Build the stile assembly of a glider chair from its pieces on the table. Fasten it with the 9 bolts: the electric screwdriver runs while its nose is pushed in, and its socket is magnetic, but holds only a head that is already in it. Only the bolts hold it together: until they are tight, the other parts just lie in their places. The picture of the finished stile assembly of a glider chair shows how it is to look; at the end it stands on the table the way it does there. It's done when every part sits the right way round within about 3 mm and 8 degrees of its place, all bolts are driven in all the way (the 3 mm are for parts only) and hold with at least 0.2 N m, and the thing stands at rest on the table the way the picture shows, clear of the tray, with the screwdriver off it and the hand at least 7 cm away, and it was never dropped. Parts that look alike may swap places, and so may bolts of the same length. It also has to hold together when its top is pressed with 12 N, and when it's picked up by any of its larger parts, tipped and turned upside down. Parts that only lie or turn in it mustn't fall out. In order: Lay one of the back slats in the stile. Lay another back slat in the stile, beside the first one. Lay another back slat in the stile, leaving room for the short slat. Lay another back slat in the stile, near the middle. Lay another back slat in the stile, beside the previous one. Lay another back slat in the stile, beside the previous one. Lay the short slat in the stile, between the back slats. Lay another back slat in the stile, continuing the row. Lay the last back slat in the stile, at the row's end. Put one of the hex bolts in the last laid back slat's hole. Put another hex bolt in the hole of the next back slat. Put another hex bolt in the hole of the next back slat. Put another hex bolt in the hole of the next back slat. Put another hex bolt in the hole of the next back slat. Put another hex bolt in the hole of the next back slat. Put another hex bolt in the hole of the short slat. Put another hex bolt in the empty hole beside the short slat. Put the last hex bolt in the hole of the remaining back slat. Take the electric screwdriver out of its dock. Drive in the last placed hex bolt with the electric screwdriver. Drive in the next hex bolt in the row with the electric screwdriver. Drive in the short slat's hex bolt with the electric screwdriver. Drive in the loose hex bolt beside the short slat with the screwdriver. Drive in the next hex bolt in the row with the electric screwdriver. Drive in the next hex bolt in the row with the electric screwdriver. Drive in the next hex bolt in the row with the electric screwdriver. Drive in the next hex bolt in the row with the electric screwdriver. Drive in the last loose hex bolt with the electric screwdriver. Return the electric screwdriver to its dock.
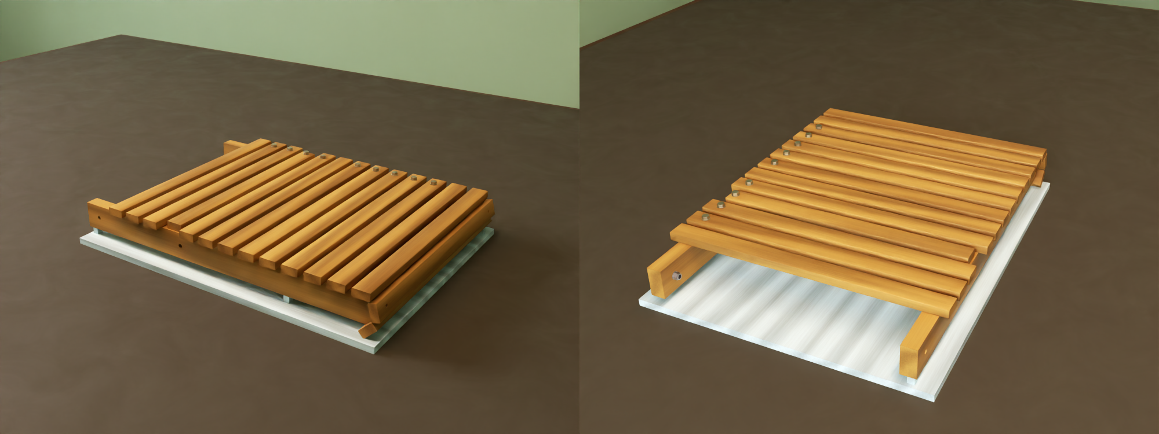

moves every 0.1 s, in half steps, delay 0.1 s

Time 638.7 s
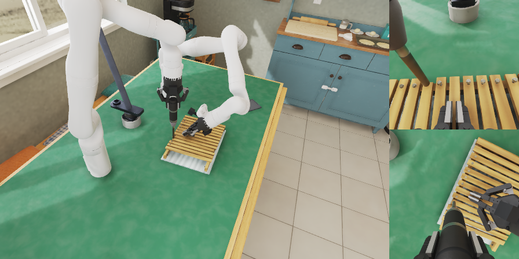C542 R485665459500600499600500508035e428552415 L498710465431570517533510594004e549608515

hold
hold
hold
hold
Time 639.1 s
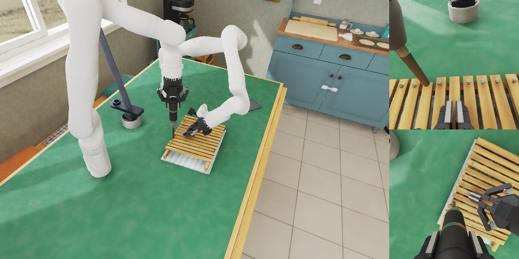C542 R485665459500600499600500508035e428552415 L498710465431570517533510594004e549608515

hold
hold
hold
hold
